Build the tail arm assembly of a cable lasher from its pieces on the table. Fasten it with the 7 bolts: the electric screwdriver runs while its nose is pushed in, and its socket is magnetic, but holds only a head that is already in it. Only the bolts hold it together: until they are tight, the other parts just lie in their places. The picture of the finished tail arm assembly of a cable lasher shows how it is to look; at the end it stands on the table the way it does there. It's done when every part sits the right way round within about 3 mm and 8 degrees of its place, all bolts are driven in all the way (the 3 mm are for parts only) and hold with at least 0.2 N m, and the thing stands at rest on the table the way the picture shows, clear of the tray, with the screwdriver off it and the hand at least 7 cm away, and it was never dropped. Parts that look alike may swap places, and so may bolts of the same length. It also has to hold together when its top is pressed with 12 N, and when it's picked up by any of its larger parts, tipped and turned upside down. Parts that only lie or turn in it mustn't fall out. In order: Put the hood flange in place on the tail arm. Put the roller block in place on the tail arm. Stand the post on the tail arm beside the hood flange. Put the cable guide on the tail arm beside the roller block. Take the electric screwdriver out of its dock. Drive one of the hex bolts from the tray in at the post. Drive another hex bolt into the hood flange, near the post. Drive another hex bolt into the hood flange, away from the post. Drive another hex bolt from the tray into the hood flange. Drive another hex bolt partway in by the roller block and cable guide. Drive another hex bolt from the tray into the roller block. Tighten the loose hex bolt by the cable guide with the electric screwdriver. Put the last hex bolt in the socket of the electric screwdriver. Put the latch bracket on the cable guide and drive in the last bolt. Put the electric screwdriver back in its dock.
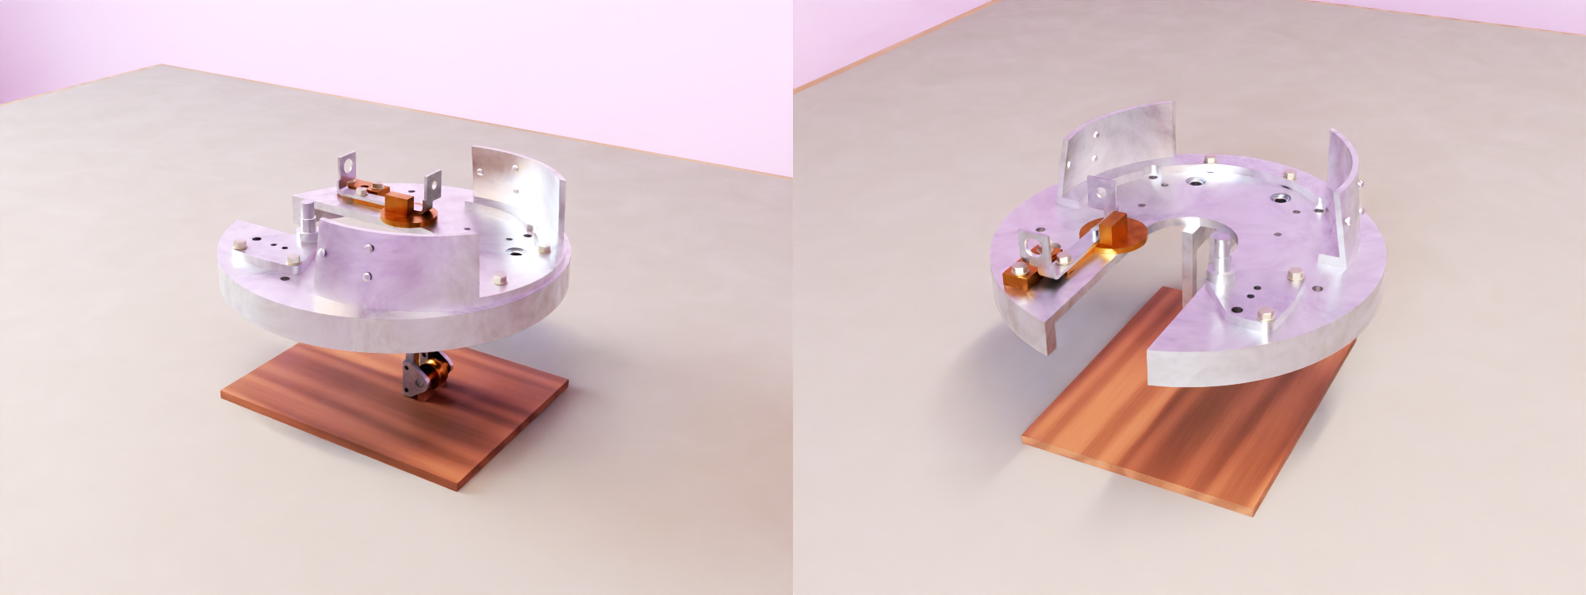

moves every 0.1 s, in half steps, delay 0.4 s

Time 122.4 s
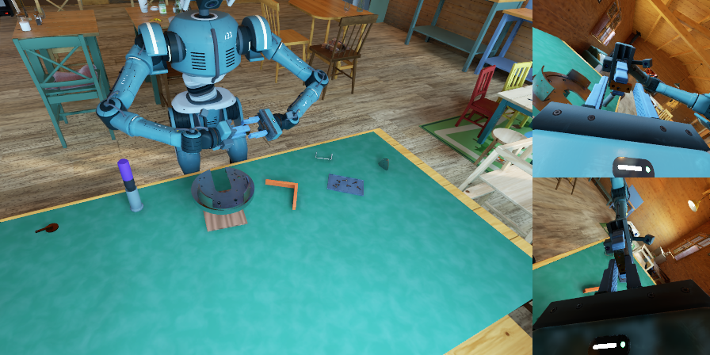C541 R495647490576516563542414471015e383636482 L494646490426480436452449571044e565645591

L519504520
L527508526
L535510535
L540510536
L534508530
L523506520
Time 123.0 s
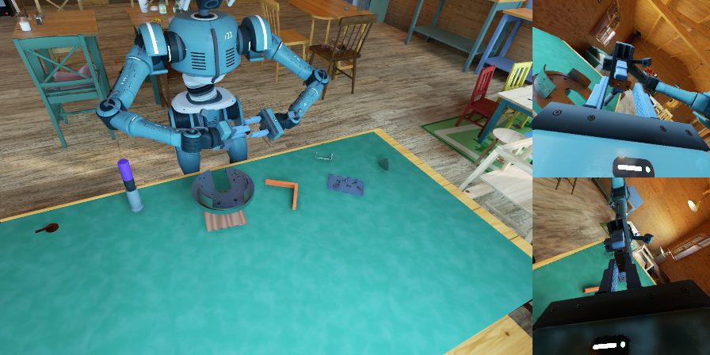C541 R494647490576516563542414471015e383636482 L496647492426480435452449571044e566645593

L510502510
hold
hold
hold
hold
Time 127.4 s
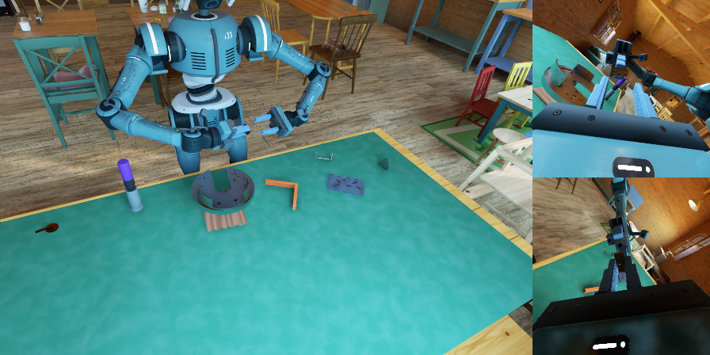C541 R495647490576517563543414472015e383636482 L505649500426481435451449571044e569641603

R484544480449498552500 L574504536539500453500e516406538
R481546476448496554500 L579508539543500451500
R479548475447494555500 L581512540547500448500
R479548475446494557500 L585514540547500448500
R481544476449494556500 L587510541545500447500
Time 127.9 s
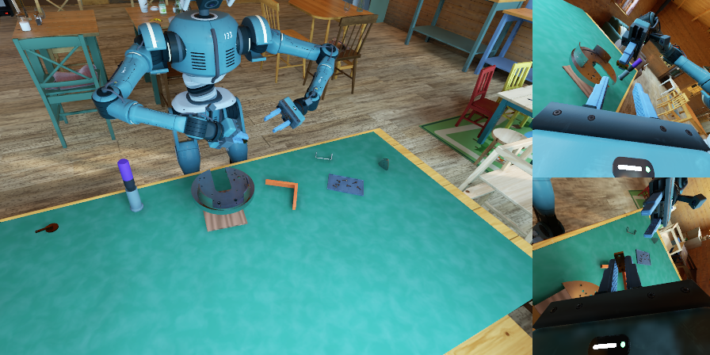C541 R492657487563557553568427497015e385623478 L516650506426518436437449559044e575623609

R480540478453496552500 L588508544545500447500
R481538480460496544500 L587506545545500447500
R487528486472496530500 L586506547545500447500
R493520492483498518500 L586506547545500447500
R496510495 L579502543542500452500
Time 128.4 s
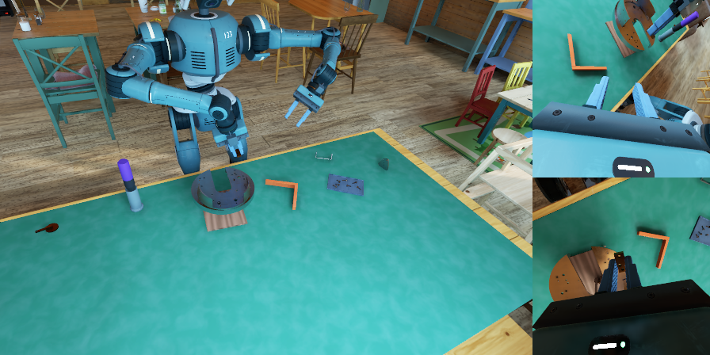C541 R487670480522596517593474526015e400604476 L537651516447571454416463540044e576607615

R498504499 L567498537536500458500
L546496525528500470500
L526498514519502483500e500484479
L512500507509502491500
hold
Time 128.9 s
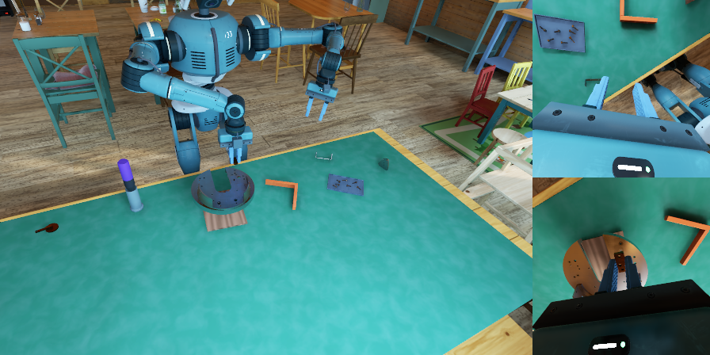C541 R484676477502600498595499530015e412599478 L558653527486598487405491530044e576601609

hold
hold
hold
hold
hold
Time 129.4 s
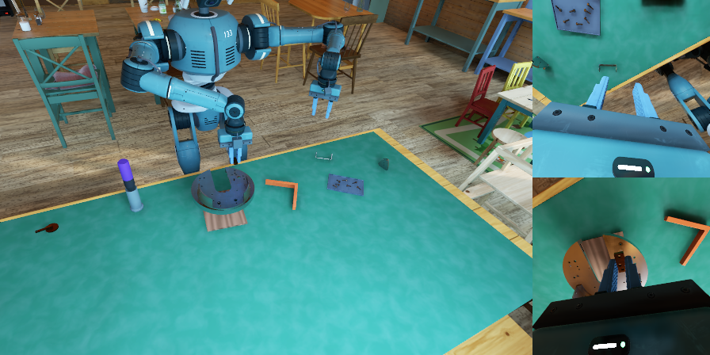C541 R484676477502600499595498531015e412599478 L563652530498600499404499530044e576598605

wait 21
R500502500
R500510500
R499522502
R499538502
R500548500
R500546500501498498500
R500534500
R500522500
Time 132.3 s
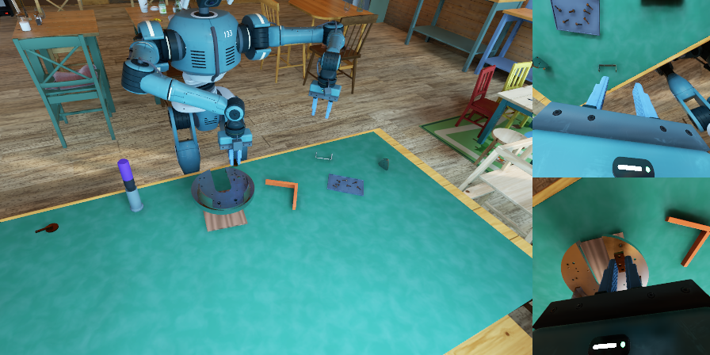C541 R484679477502600499595498531015e412600478 L563652530498600499405499530044e576598605

R502512501
R503506499
hold
hold
hold
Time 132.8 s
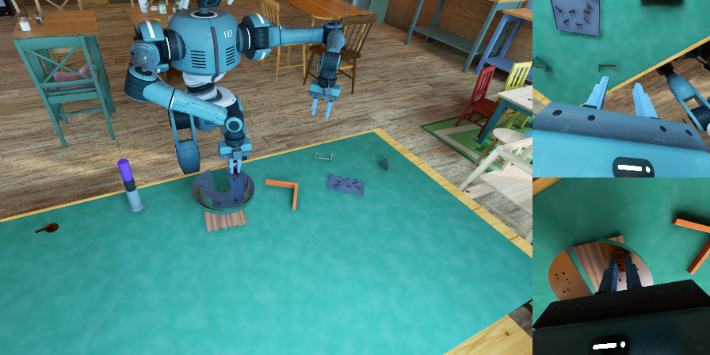C541 R484689478503600499595497531015e413605478 L563652530498600499405499530044e576598605

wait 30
R499504502
R499506502
R500508500
hold
hold
R500506500
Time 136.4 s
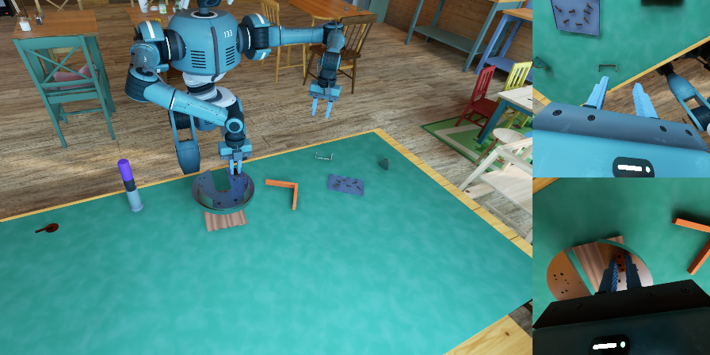C541 R484689477503600499595497531015e413606478 L563652530498600499405499530044e576598605

R500504500
L500500500
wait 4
Re496518500
hold
hold
hold
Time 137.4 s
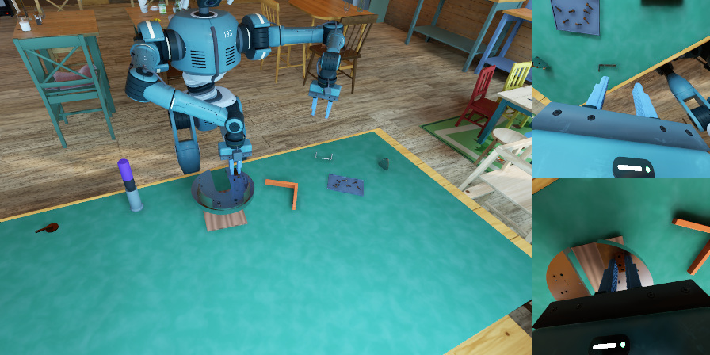C541 R484690477503600499595497531015e413606478 L563652530498600499405499530044e576598605

hold
hold
hold
hold
hold
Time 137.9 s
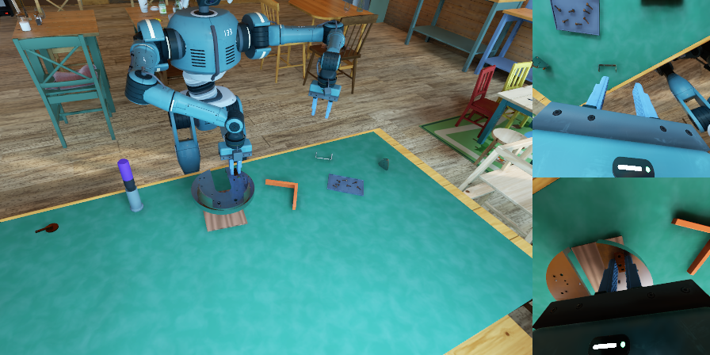C541 R485690478503600499595497531015e413608478 L563652530498600499405499530044e576598605

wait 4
R498504499499500502515
R498504499499500502508
R500502500500500500500
hold
hold
R502498501
R502492501
R500478500
R500468500
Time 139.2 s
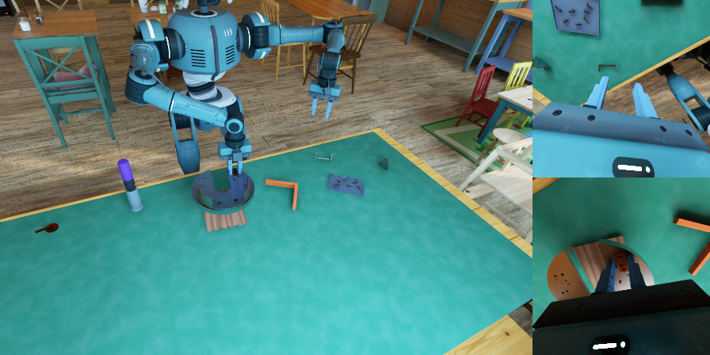C541 R484690477503600499595498531022e413608478 L563652530498600499405499530044e576598605

R500458500
R502452501
R502458501
R502472501
R500486500
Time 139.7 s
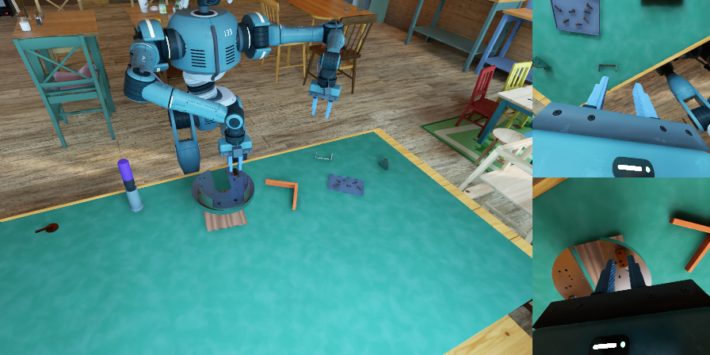C541 R484685478503600499595498531023e412606477 L563652530498600499405499530044e576598605

hold
hold
hold
hold
hold
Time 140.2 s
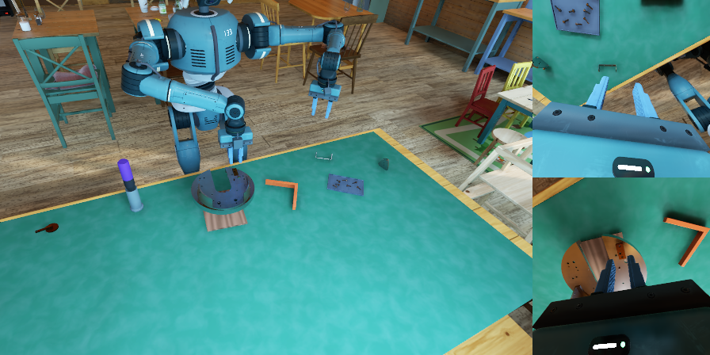C541 R485677478503600499595498531023e411602477 L563652530498600499405499530044e576598605

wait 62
R496496498 L504502500500498500531
R490490497 L511508501500494500500
R477482492 L527518505500488500500
R457474488 L548532513500480500500
R435470481 L565544519500472500500
R419472476 L572550526500466500500
R410474473 L578554529500462500500
R404474475 L577554526500462500500
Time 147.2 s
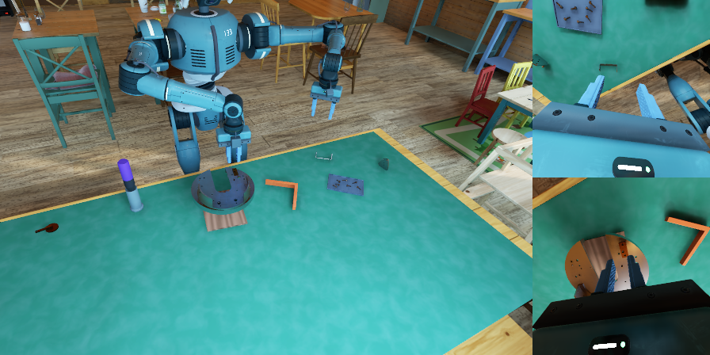C541 R482675477503600499595498531023e409601477 L565654530498600499403499526063e576598606

R406474476 L579552523498462499500
R408472472e413484521 L578550520498462499500
R409472471 L578550520500462500500e500508491
R408474472 L577548517501464498500
R408476472 L578544520499464497500
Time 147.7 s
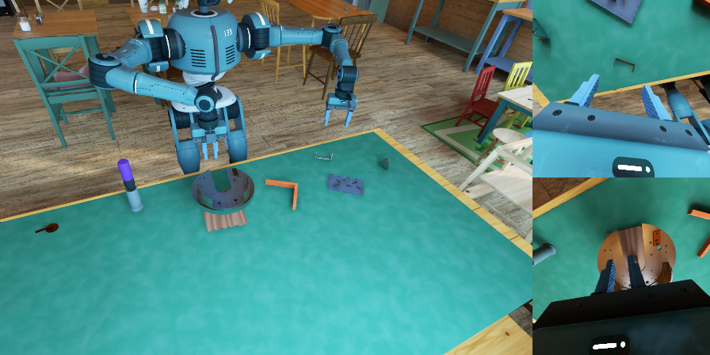C541 R461668471503600499595497531023e387597477 L585667536498600498400498495075e576603612

R408480472 L580546525499462497500
R413478475 L579546527500464500500
R419478476 L570546522500468500500
R435484481 L555538516499476497500
R457492488 L534522512499484497500
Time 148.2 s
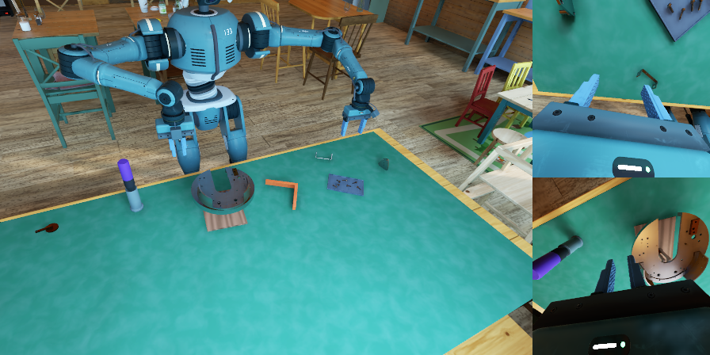C541 R437661463503600499595497531023e364594484 L606680542499600498408498462075e577606609

R478498495 L519510506500492500500
R492500498 L508504502500496500500
hold
R500500500 L500500500
hold
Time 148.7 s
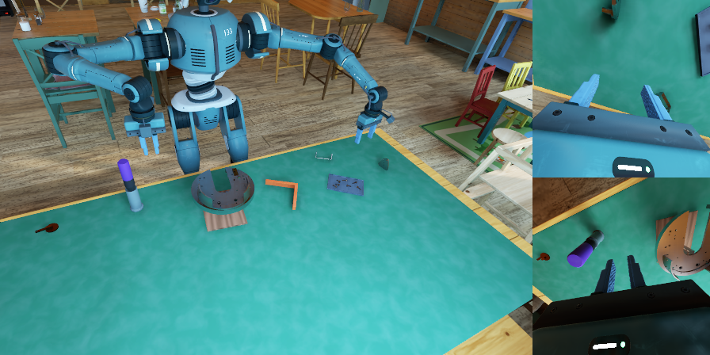C541 R418656458503600499595497531023e351596491 L623690548500600497421498439075e576611603

B502501500
B512507500
B526514499
B538521499
B543523498
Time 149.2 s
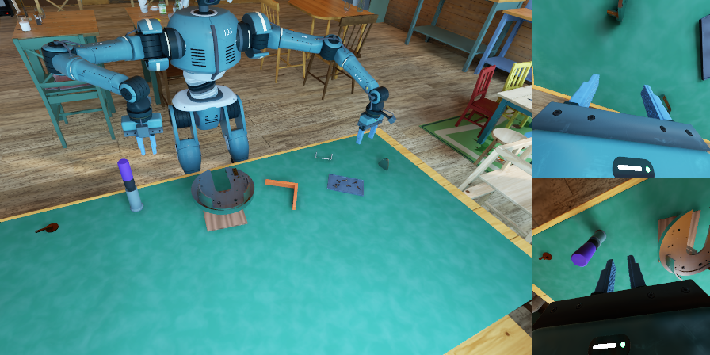C541 R417656457503600499595498531023e350596492 L624691548500600497422498438075e576611602

B540522499
B530516499
B515508500
hold
hold
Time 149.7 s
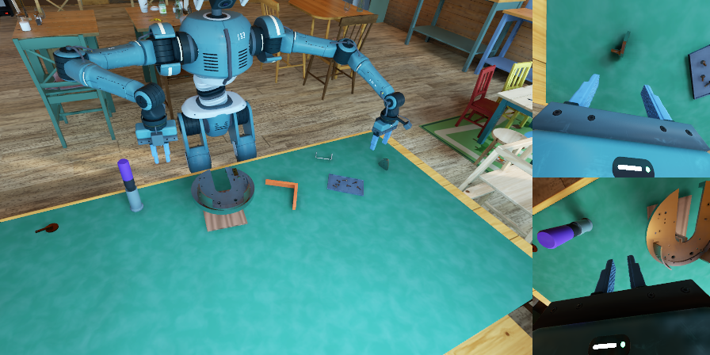C541 R432656447502600499595498531023e363596483 L639691536500600497421498438075e589611593

hold
hold
hold
hold
hold
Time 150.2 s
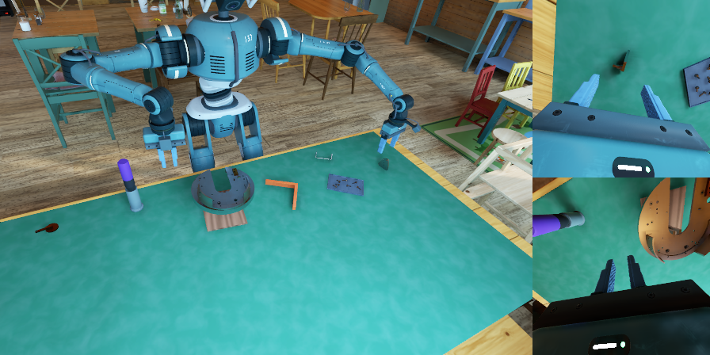C541 R437656443503600499595498531023e370596478 L644691533500600497421498438075e597611587

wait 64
L500500500500500500460
L501500498494500499460
L502502496486500497460
L505504498474502493460
L508506498461502488460
L510510494457502488500
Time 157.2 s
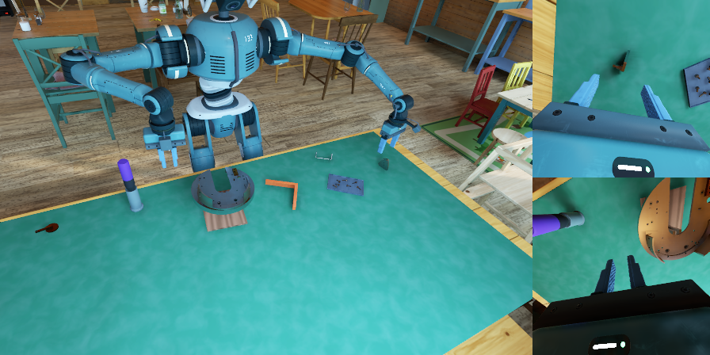C541 R437656443503600499595498531023e370596478 L644691533500600497421498438075e597611587

L510516490463502489500
L508526489474500493500
L507532488
L505536487496500498500
L503536486
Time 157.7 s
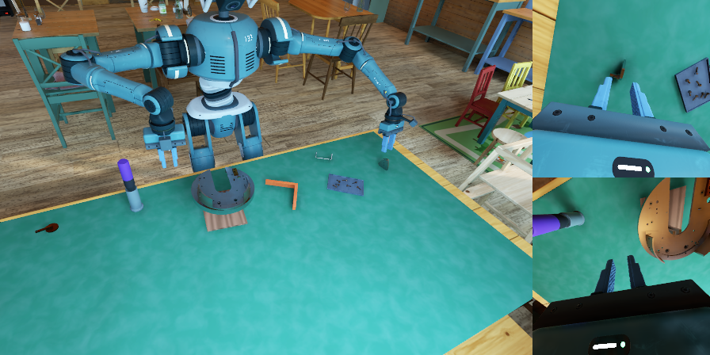C541 R437656443503600499595498531023e370596478 L645692532507596472420489441029e596611600

L503532490
L503524490
L502518492
L502512492
L502506496
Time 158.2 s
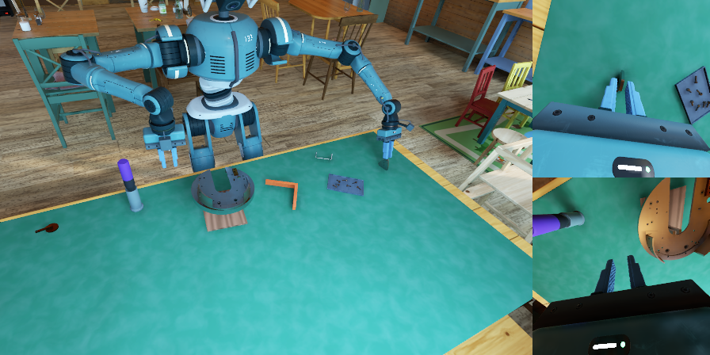C541 R437656443503600499595498531023e370596478 L647700529511591461420485443016e596615598

hold
hold
hold
hold
hold
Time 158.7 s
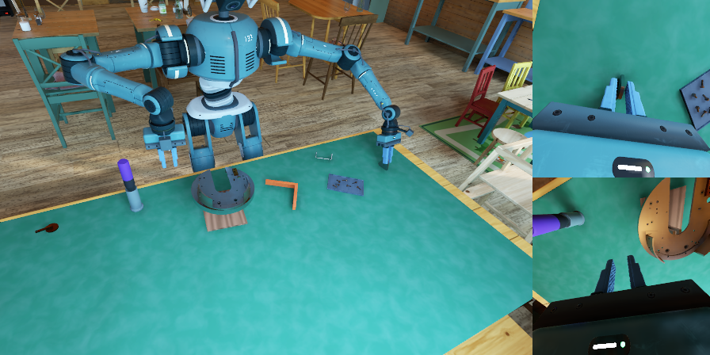C541 R437656443503600499595498531023e370596478 L648704527511591461420485442016e596618594

hold
hold
hold
hold
L500500500500500500484
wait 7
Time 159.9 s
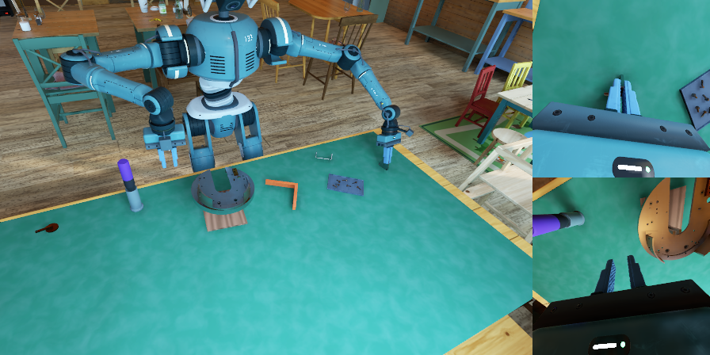C541 R437656443503600499595498531023e370596478 L648704527511591461420485442006e596618594

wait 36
R500500500500500500540
R505498503500496500540 L500496500
R513496505500488500540 L498490499
R528492511499472502540 L494478499498496504500
R545488518496456503540 L486466497494492506500
R560484524496444503540 L470460488491480513500
R569484529496438503532 L452464479483468523500
R572484530498434504500 L436470472478458531500
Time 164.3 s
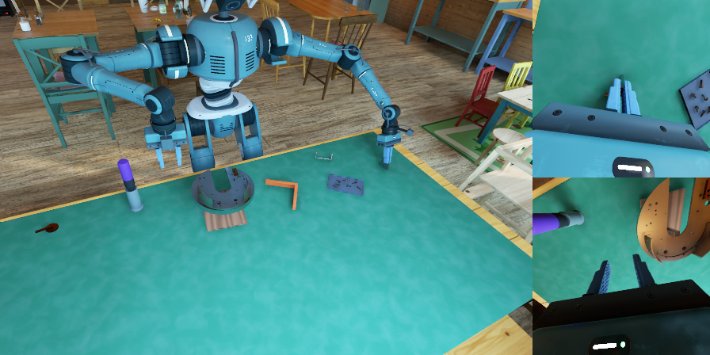C541 R438656444503600499594498534045e371596477 L647703527511591461420485442006e596617595

R575482530498432504500e560478474 L425472470477450538500
R572482530498432504500 L421472470477448542500
R570482530497434505500 L419472469476450544500
R572484530497434505500 L417472468479452548500e496484523
R574484531499434506500 L415470467480452548500
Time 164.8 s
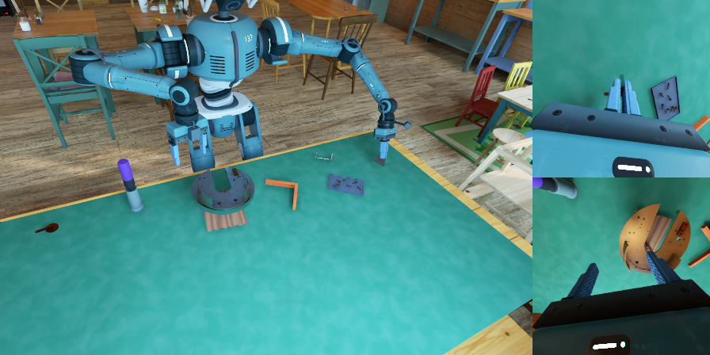C541 R453652450501600497566502576090e382593471 L638695524507588453438467429006e596613603

R573482529499434506500 L418468466481454551500
R570482530499434506500 L419472469482456554500
R570480530499432506500 L421468470484458555500
R571480532500432509500 L418466471485460556500
R571482532500434509500 L417466473486462559500
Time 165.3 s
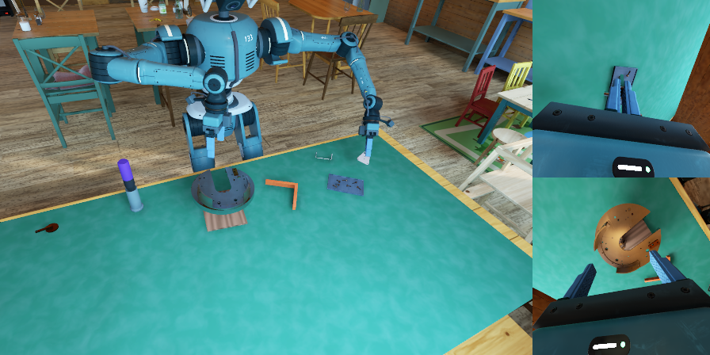C541 R472647459498600495509505599095e399587465 L618688516499577437493437423006e594609610

R569484529500434509500 L415470472487464561500
R567484528500434509500 L415472472489468562500
R568484530500434509500e572486514 L415472472490470560500
R558486527500444509500 L426476478493474555500
R546486521499456506500 L438478480493482546500
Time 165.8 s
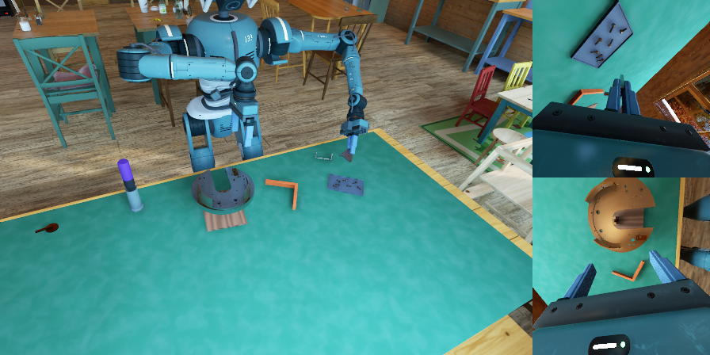C541 R490642467494599492449504586095e419585464 L597681509490564424553439442006e593609614

R538488514500466504500 L444480481493486542500
R533490511500472504500 L444480478495486543500
R524492511500478504500 L437476474495484550500
R517494507501484503500 L431470471496484557500
L428472474495484563500
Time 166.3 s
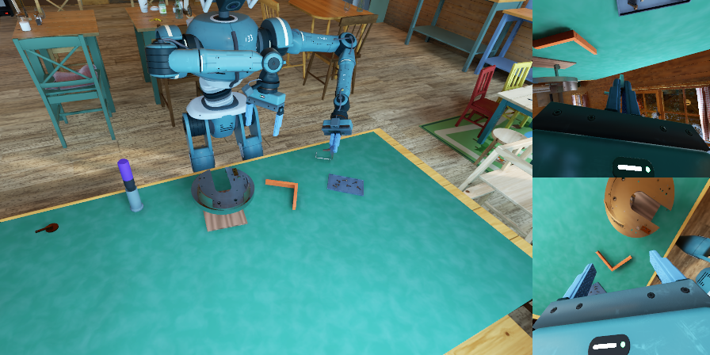C541 R505638473491599488412498548095e437582468 L576675503481549415589472464006e593612613

L426470473496484566500
L426470473498488570500
L421468473498492570500
L420470472498494570500
L418470471500496571500
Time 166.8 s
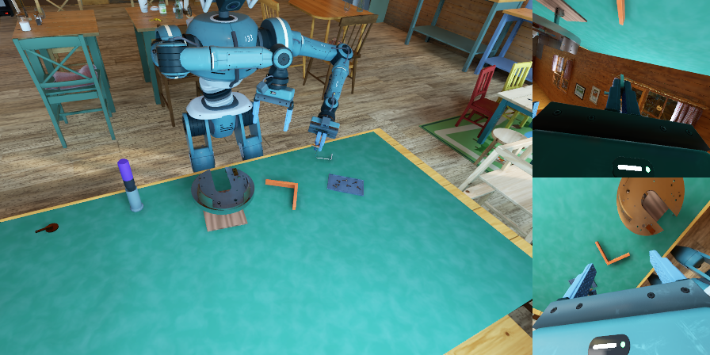C541 R511636475491599486405495532095e443582470 L559670497474534410596517478006e591625612

L419468474500500571500
L420468475501502569500
L420468475503504570500
L421468473504508568500
L426470478504510564500
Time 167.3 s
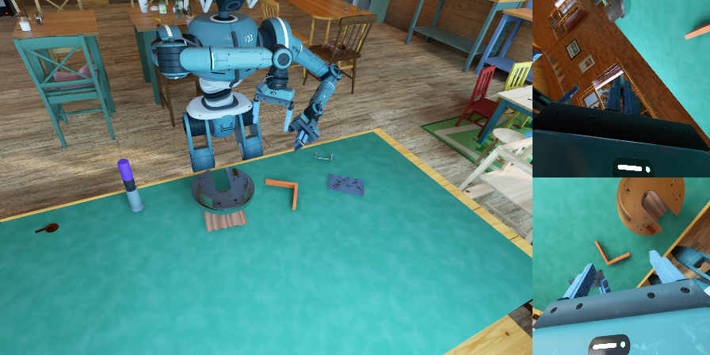C541 R511636475491599486405496532095e443582470 L537663489466514407568572485006e582647608

L435472481503510557500
L455482487501508539500
L474490493501506523500
L489496499
hold
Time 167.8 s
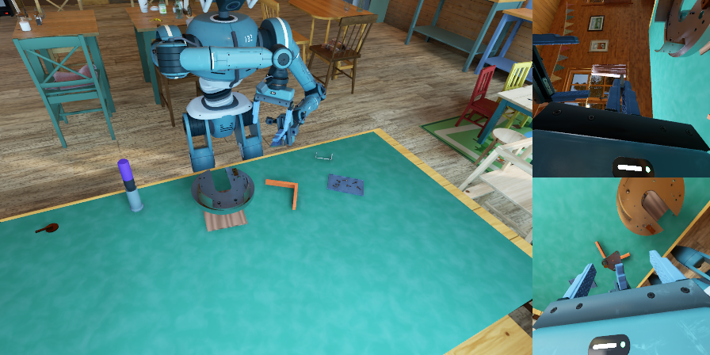C541 R511636475491599486405496532095e443582470 L516654482459491409512598485006e566666599

L500500500
hold
hold
hold
hold
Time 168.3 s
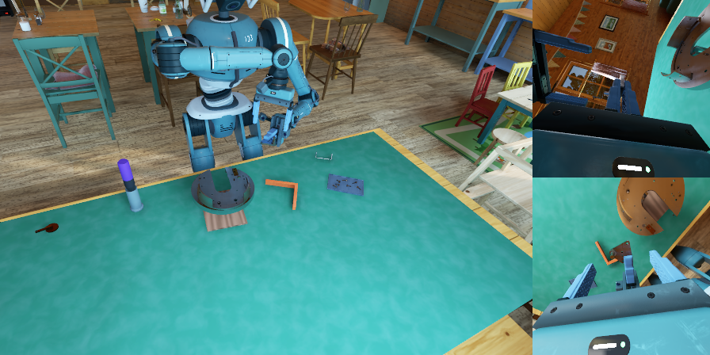C541 R511636475491599486405496532095e443582470 L509651480458484411491599486006e560670596

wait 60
R500502500500500500465
R500506500
R501514498
R500526496
R498538495
R498540495
R500536496
R500532496
R502528496
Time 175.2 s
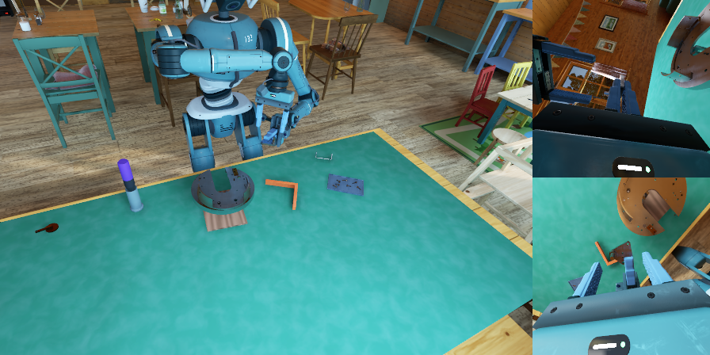C541 R511639475491599486405496532067e443583469 L509651480458484411491599486006e560670596

R500524496
R499520497
R499514497
R499508497
hold
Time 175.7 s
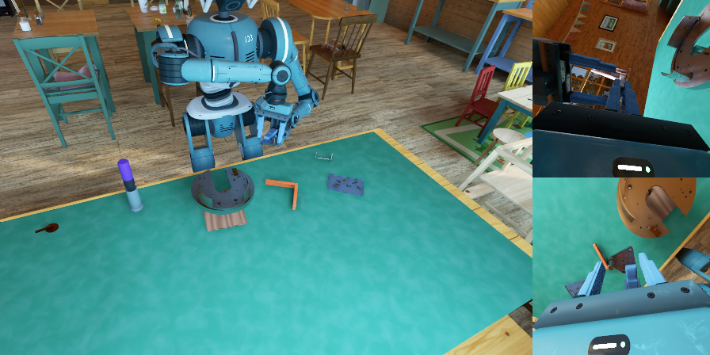C541 R511648473491599486405496532060e443588468 L509651480458484411491599486006e560670596

R500502500
hold
hold
hold
hold
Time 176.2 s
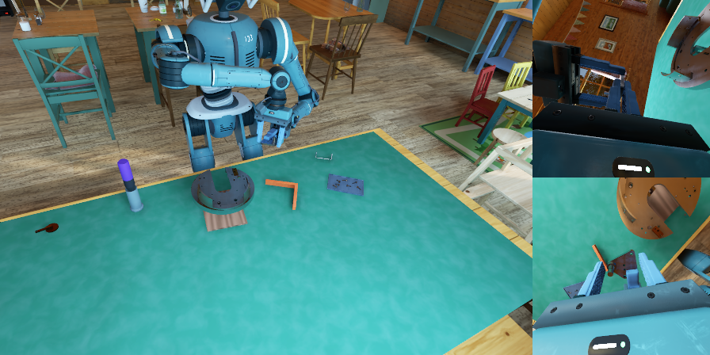C541 R511652473491599486405496532060e443590468 L509651480458484411491599486006e560670596

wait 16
R500500500500500500460
R500500500500500500460
R500500500500500500460
R500500500500500500460
R500500500500500500490
R500500500500500500490
R500500500500500500490
hold
